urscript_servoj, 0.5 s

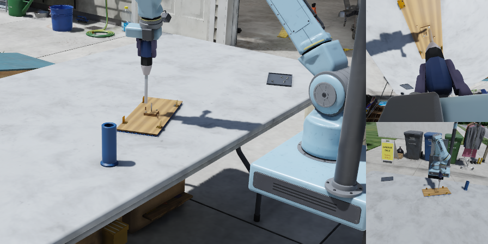R joints 8 38 29 82 -52 77 -105, 634 66 214, 6 -16 -99, 93 37 0, 33. Torso joints 460. Base. Camera -467 1405 680, 55 -75 -37, -80 -60 4
servoj([0.1347, 0.6633, 0.5021, 1.4393, -0.8993, 1.3455, -1.8288])
rq_move(137)
set_torso([0.460])
set_base([0.000, 0.000, 0.0000])

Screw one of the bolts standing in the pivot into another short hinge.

servoj([0.1350, 0.6714, 0.5003, 1.4540, -0.8980, 1.3183, -1.8088])
rq_move(255)
